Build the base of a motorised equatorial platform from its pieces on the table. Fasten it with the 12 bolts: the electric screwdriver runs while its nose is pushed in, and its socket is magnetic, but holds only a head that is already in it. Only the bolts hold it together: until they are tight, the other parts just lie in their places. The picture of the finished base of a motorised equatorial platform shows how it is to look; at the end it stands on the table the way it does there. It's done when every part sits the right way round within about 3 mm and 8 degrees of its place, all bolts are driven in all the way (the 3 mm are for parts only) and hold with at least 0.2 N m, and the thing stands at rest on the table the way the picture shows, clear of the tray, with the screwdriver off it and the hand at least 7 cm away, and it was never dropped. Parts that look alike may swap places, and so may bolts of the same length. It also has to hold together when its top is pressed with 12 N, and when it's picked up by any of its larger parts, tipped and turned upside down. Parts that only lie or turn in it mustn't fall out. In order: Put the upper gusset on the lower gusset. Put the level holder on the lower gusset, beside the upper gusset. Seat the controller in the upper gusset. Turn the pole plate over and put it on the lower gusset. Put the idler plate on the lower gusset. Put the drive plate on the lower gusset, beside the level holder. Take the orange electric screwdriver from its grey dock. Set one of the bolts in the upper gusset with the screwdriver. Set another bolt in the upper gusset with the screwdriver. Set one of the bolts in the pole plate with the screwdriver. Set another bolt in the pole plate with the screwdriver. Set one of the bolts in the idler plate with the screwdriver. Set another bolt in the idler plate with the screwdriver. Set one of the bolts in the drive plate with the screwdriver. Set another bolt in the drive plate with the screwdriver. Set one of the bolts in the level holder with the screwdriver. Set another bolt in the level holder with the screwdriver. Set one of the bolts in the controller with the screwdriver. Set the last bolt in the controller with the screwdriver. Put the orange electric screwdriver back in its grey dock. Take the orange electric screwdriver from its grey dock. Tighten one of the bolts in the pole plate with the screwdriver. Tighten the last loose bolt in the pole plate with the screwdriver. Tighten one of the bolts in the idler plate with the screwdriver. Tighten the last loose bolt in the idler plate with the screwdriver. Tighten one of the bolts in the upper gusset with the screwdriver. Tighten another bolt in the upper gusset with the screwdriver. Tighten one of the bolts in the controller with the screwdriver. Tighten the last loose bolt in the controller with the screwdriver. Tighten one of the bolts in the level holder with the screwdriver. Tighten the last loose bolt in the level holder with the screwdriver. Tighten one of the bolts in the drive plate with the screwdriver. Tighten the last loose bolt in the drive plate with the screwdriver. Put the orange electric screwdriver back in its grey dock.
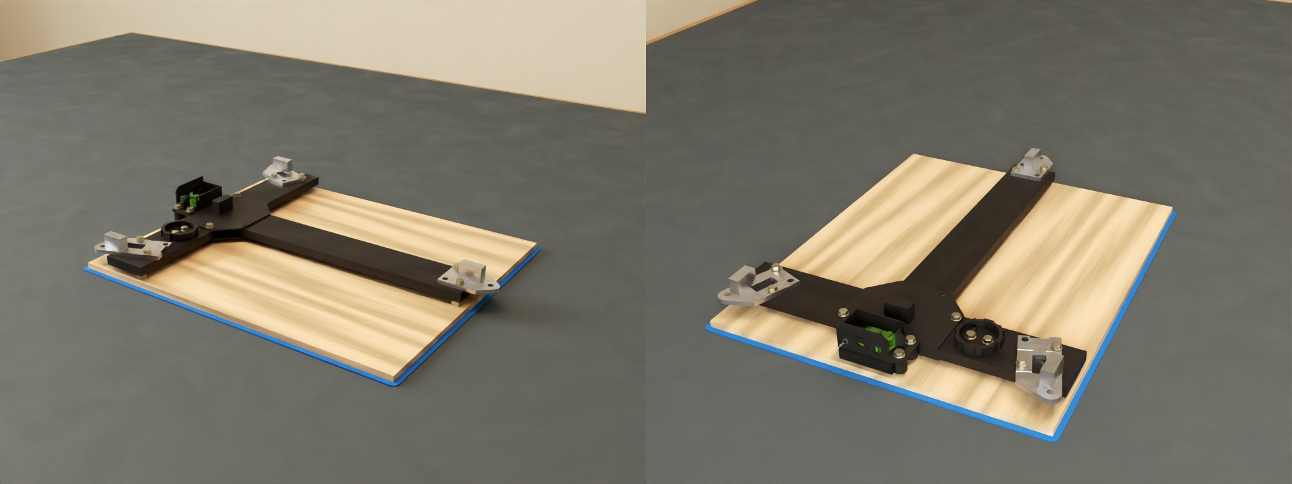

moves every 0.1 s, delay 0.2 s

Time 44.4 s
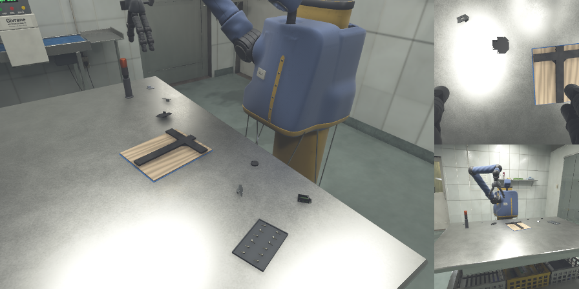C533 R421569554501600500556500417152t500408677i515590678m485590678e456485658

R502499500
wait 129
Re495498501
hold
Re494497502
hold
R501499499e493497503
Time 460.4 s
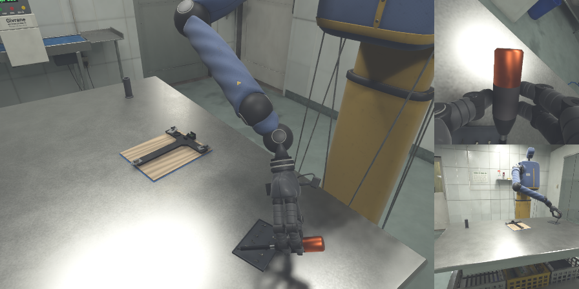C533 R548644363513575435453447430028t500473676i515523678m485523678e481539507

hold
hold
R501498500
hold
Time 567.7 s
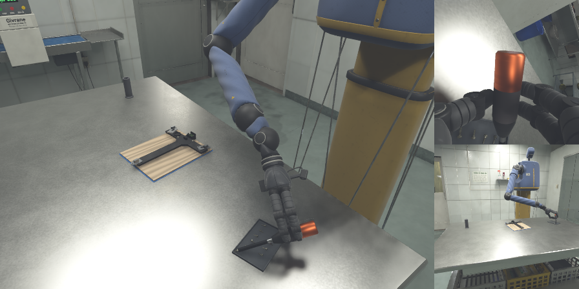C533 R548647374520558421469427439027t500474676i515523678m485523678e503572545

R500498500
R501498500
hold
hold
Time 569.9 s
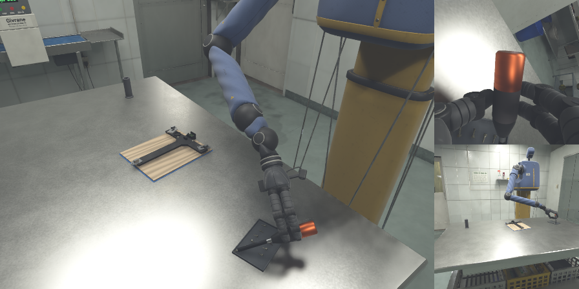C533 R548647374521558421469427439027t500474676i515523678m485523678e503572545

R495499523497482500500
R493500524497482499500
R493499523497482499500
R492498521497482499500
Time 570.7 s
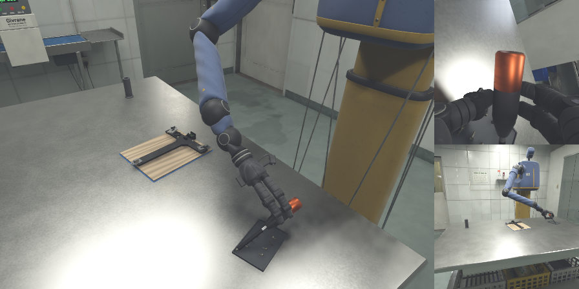C533 R543647391556551435498422437027t500474676i515523678m485523678e490558548

R501497499510493506500
R503497498513492508500
R501496497514492509500
R501496498514492509500
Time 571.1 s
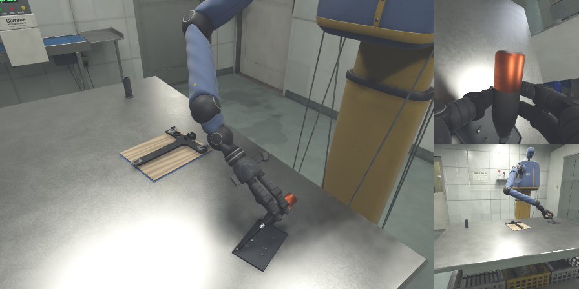C533 R542647393560560448511429430027t500474676i515523678m485523678e484551540

R501497499514492510500
R502497498514492510500
R502497498514492509500e497475448
R501497498514492509500
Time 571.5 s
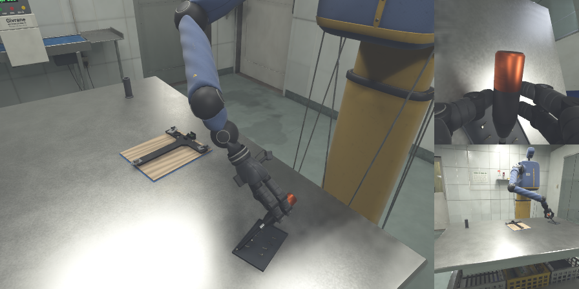C533 R542647393556577469528447420027t500474676i515523678m485523678e479542524

R501497498515492510500
R502497498515492510500
R503497498514492510500
R503498498514492510500
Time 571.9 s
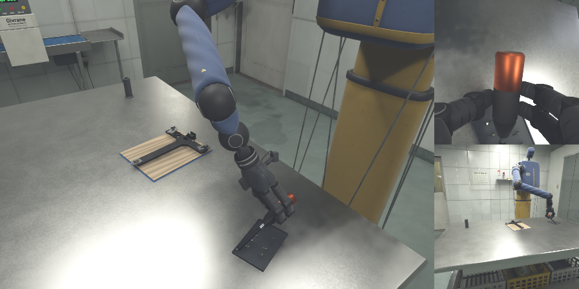C533 R542647393547588491542469415027t500474676i515523678m485523678e479532502

R502498498514492510500e520475438
R502498498515492510500e523468435
R502497498515492510500e529467434
R502498498514492509500e535471436
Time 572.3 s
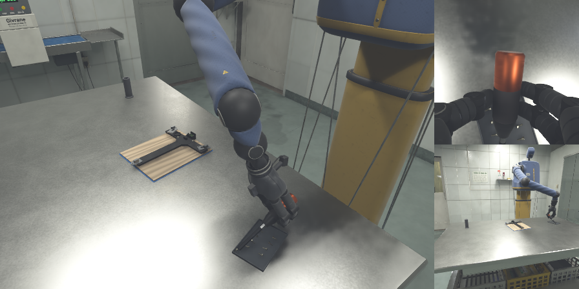C533 R542647393535593514555492417027t500474676i515523678m485523678e485524479

R502498498514492509500e542474438
R502498498514492510500i500484494e548479440
R502498498512493509500e546483448
R501498499509495507500e539486461
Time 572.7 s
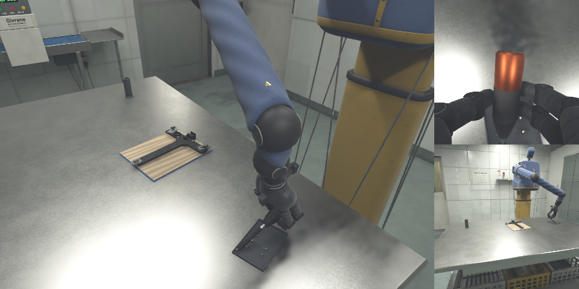C533 R543647393520591536563516424027t500474676i515523678m485523678e498511453

R500497500503499502500
R500497501496502498500
R498499503491504495500
R499498503489506493500e463499534
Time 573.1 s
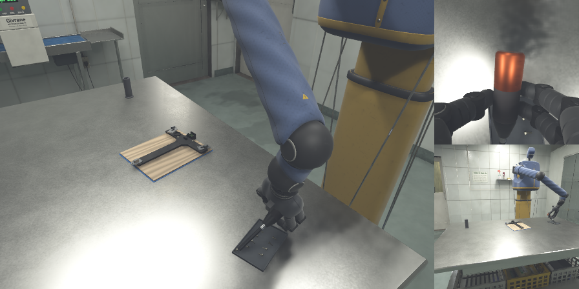C533 R542647393513588545565527429027t500474676i515523678m485523678e511505439

R499497503488507492500
R500497501488507492500e464510544
R500497500490506492500
R500498501492505494500
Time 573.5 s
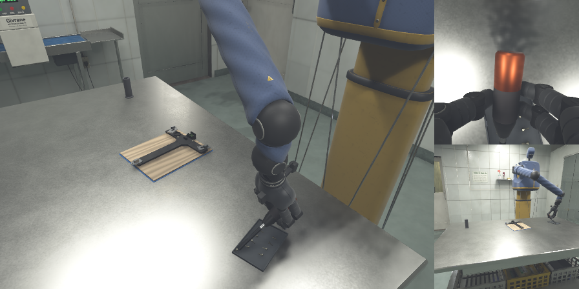C533 R542647393524593529561509421027t500474676i515523677m485523678e496504452

R501497501494503496500
R502496501
R504493500i500485495
R506492500
